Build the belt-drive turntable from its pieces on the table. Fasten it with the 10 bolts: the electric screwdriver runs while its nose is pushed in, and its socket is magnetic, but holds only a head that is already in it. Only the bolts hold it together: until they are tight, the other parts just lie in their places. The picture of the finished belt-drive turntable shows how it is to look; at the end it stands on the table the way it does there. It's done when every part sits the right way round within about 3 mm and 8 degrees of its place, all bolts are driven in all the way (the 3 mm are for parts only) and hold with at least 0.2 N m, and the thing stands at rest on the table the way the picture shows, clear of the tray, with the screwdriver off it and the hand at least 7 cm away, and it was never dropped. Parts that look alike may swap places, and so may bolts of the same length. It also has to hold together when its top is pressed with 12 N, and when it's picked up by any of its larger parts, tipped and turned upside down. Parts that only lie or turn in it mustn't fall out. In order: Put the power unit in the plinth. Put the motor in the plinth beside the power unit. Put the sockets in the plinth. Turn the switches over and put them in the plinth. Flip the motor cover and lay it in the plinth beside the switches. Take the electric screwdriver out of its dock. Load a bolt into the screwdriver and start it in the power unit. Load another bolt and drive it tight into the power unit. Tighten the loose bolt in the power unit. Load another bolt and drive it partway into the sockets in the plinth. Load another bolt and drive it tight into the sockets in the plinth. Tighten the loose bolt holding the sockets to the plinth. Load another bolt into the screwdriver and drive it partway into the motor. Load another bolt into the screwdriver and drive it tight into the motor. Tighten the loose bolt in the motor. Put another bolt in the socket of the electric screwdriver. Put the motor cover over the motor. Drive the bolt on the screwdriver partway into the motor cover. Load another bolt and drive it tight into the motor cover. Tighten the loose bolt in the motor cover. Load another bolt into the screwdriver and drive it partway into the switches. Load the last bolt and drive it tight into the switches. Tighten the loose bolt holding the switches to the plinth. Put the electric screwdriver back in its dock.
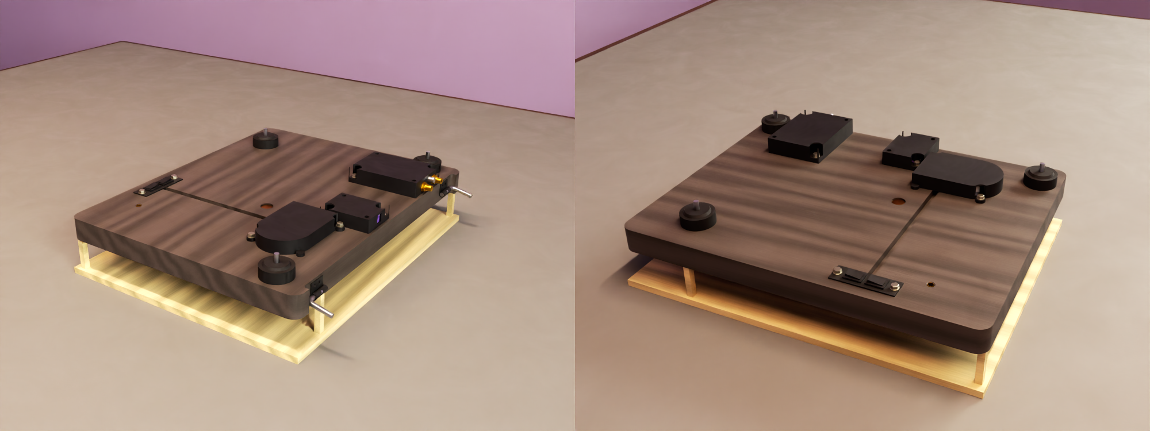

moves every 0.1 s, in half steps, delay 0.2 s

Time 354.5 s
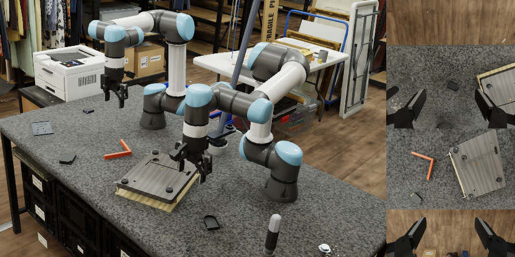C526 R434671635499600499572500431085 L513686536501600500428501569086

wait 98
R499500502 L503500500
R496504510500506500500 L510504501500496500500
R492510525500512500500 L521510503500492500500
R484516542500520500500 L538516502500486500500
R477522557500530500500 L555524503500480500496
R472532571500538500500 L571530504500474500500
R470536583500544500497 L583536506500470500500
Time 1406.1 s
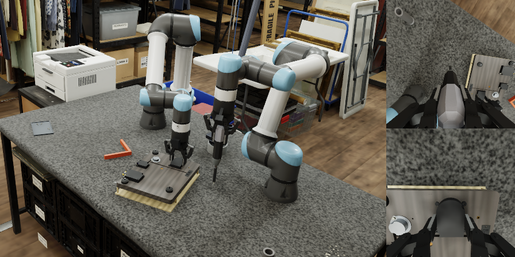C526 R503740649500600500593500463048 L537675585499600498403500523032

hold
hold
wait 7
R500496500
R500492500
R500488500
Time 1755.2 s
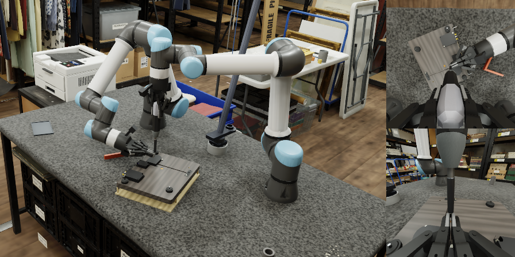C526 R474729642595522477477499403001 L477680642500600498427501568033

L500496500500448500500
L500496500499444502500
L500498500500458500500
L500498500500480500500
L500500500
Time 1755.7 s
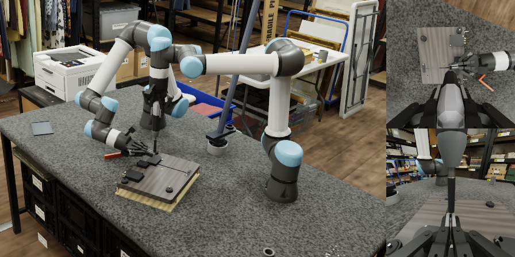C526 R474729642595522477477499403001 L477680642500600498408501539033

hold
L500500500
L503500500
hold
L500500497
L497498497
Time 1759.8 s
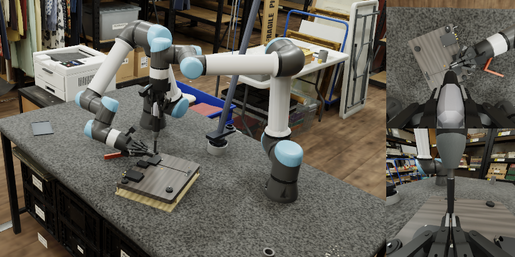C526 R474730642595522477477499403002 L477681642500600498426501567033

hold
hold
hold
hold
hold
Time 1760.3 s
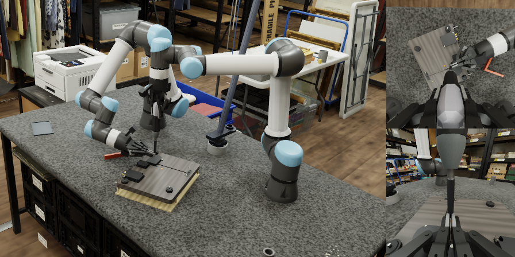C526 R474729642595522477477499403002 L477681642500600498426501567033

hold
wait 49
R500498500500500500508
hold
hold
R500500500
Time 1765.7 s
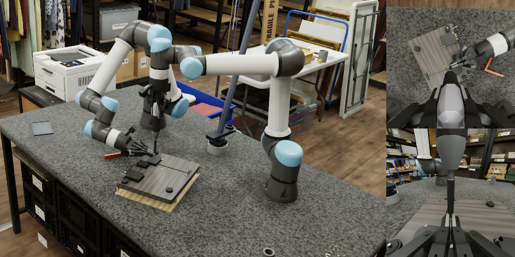C526 R474729642595522477477499403002 L477681642500600498426501567033

hold
hold
L500498500
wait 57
L500496500
L497494500
L497492500
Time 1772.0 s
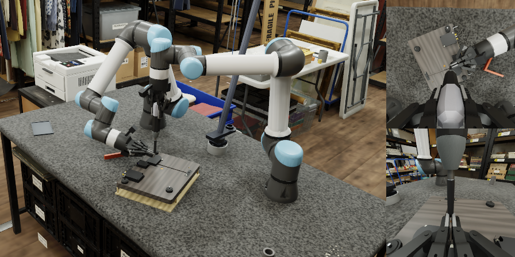C526 R474729642595522477477499403003 L477681642500600498426501567033

L500492500
hold
L500500500
hold
hold
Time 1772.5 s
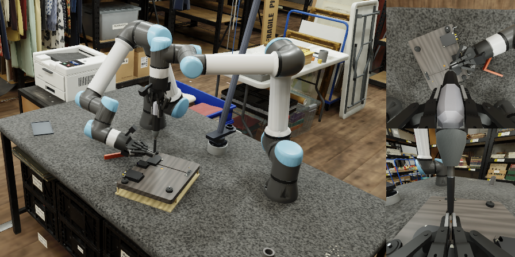C526 R474729642595522477477499403004 L477680642500600498426501567033

hold
hold
hold
hold
hold
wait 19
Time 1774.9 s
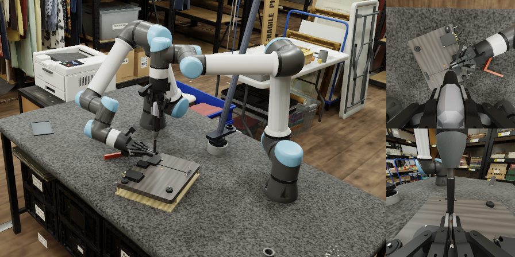C526 R474729642595522477477499403004 L476680642500600498426501567033

hold
hold
hold
hold
hold
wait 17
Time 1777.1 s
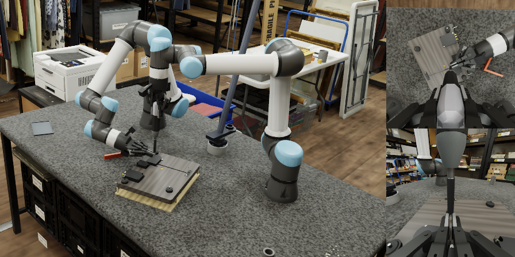C526 R474729642595522477477499403004 L476680642500600498426501567033

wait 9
L500494500
L500492500
L500488500
L500484500
L500476500
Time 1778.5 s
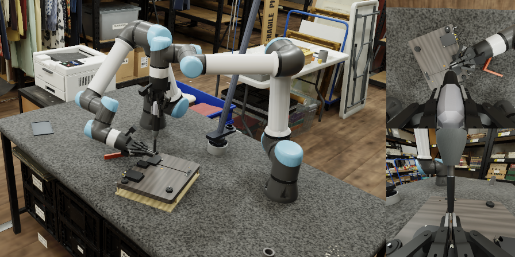C526 R474729642595522477477499403004 L476680642500600498426501567033

L500468500
R496500502 L500468500
R489500504 L500476500
R483500504 L498484499
R480498504
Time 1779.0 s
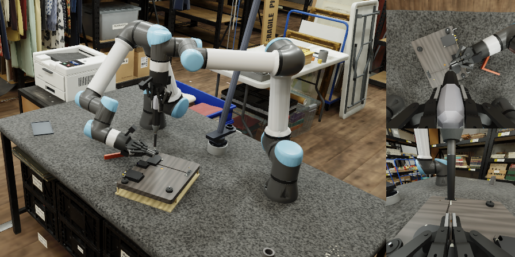C526 R473729643595522477477499403004 L477673642500600498426501567033

R483498504
R487500502
hold
L500496500
R500500500
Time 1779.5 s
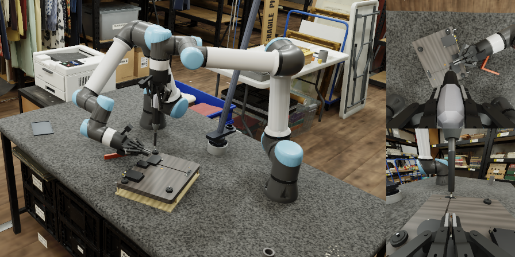C526 R469729643595522477476499403004 L476672642500600498426501567033

hold
hold
hold
hold
hold
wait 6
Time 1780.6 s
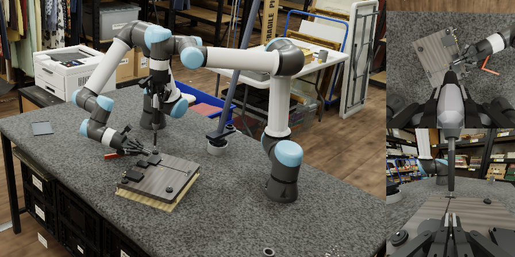C526 R469729643595522477477499403004 L476672642500600498426501567033

hold
hold
hold
hold
hold
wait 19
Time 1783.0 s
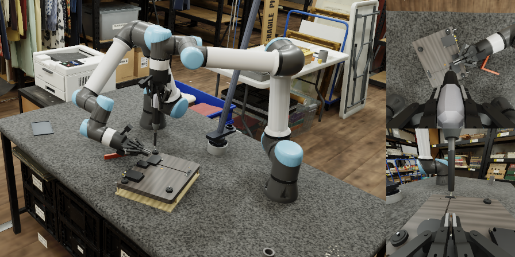C526 R469729643595522477477499403004 L476672642500600498426501567033

hold
hold
hold
hold
hold
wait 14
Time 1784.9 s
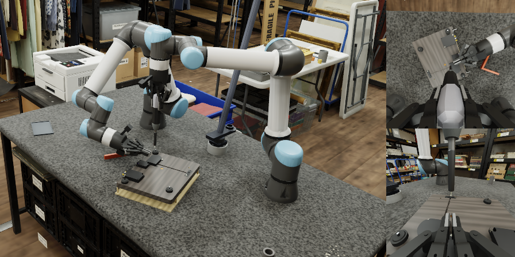C526 R469729643595522477477499403004 L476672642500600498426501567033

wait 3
R500500500500500500504
R496498505 L506500500500498500500
R488496511500500500508 L514504499500496500500
R476492521 L528508498500490500500
R464486532500500500507 L541514496500486500500
R452480543 L555520492500480500500
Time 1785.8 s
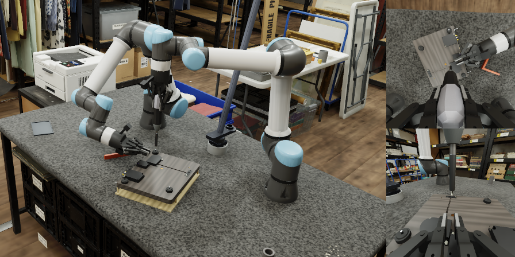C526 R467729645595522477477499403012 L479673642500600498424501565033

R443476553500498500508 L566524491500476500500
R434472557 L573524492500474500500
R430470558500498500508 L575524494498474499500
R429472560 L575526494498474499500
R429474560501498498507 L573526492498474499500
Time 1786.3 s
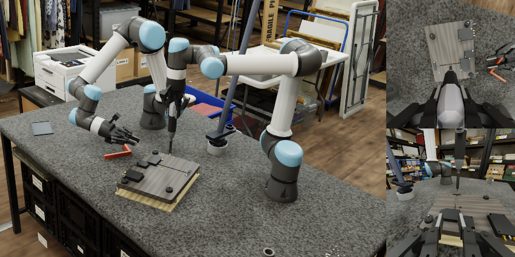C526 R454723657595522476476498403028 L493679640499600499413500550033

R426472560 L568524493500476500500
R426472560500498500507 L558520495500478500500
R429472560 L544514496498484499500
R431474557500498500505 L528510495500490497500
R437476551 L515504498
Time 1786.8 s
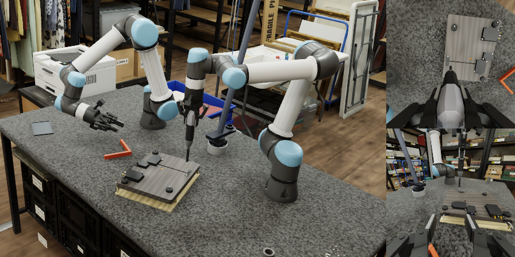C526 R432715675594523476476499403052 L514687638500600498404500527033

R446480543 L506500500500498500500
R461486532
R476492521
R487496512
R495500503501498498505
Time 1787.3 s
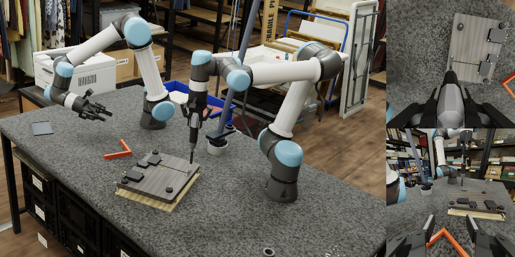C526 R418710687594523476476499403058 L517688638500600498403501523033

R500500500
hold
R500500500500500500497
hold
hold
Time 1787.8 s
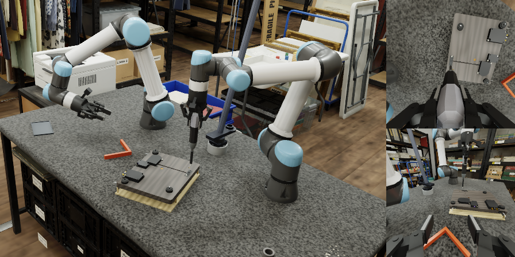C526 R417710688595523477477499403063 L516688638500600498403501523033

hold
hold
hold
hold
hold
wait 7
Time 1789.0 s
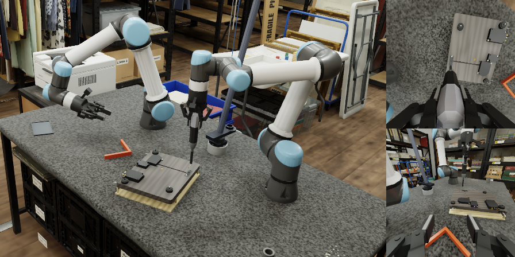C526 R417710688595523477477499403060 L516688638500600498403501523033

hold
hold
hold
hold
hold
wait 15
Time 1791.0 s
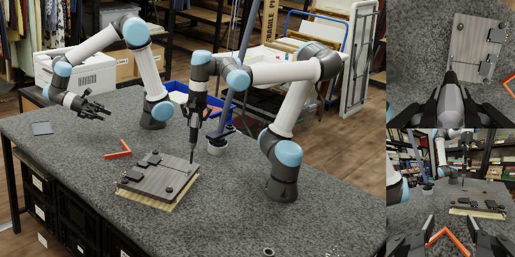C526 R417710688595523477477499403060 L516688638500600498403501523032

hold
hold
hold
hold
hold
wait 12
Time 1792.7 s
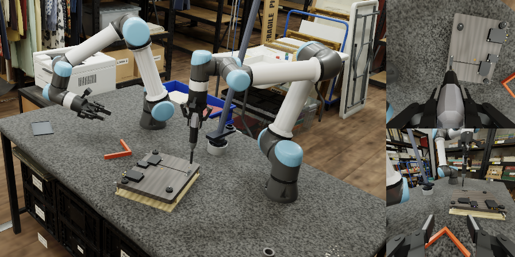C526 R417710688595523477477499403060 L516688638500600498403501523032

hold
L500500500
L502506501
L502512501
L500516500
L500516500
L500512500
L499508502
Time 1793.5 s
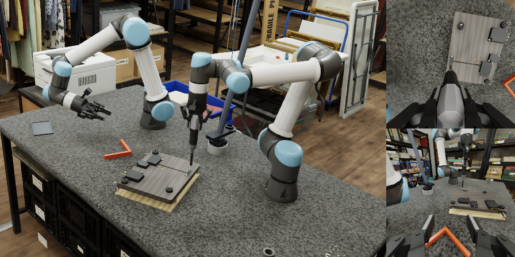C526 R417710688595523477477499403060 L517691638500600498403501523032

L499506502
L500504500
hold
L501500498
hold
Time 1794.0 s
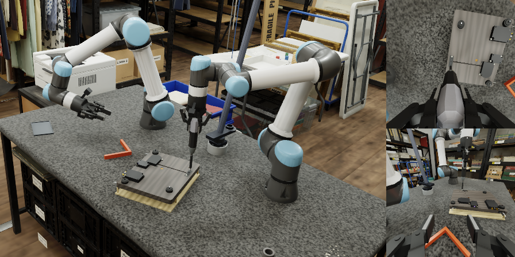C526 R417710688595523477477499403060 L516694638500600498403501523032

L500500500
L500500500
hold
L500502500
hold
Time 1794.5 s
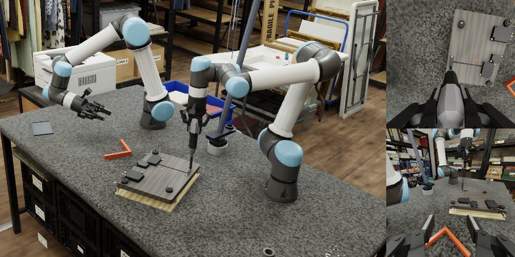C526 R417710688595523477477499403060 L517695638500600498403501523032

hold
hold
hold
hold
hold
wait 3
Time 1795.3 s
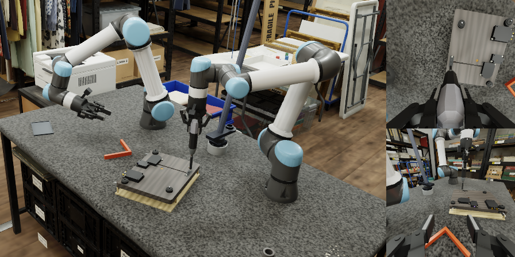C526 R417710688595523477477499403060 L517695638500600498403501523032

hold
hold
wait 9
L500498500
L500500500
L500504500
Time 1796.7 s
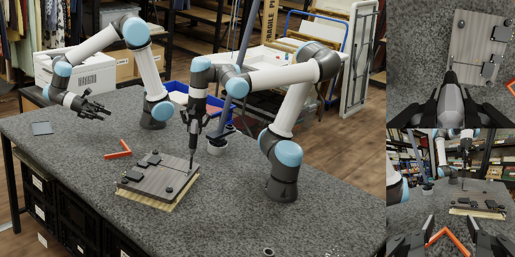C526 R417710688595523477477499403060 L517695638500600498403501523032

L500504500
L500502500
L498500499
L500500497
L501500498
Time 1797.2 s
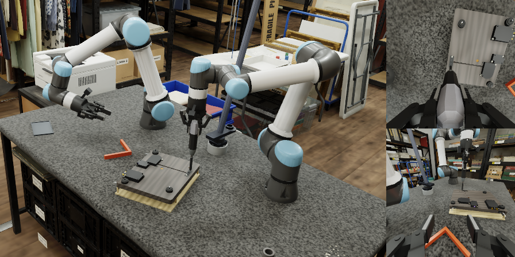C526 R417710688595523477477499403060 L517696638500600498403501523032

L503498500
hold
L502498501
L500498503
hold
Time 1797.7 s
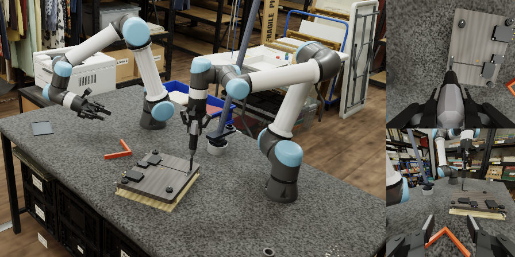C526 R417710688595523477477499403060 L517696638500600499403500523032

L499500502
L497498500
hold
L498498499
L500498497
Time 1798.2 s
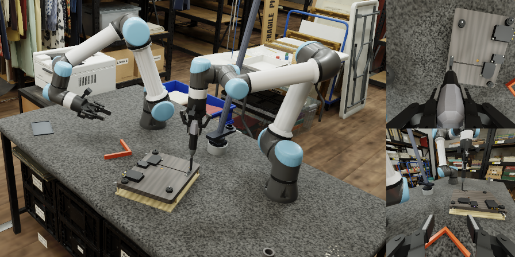C526 R417710688595523477477499403060 L517696638501600498403501523032

hold
L501498498
hold
L500500500
hold
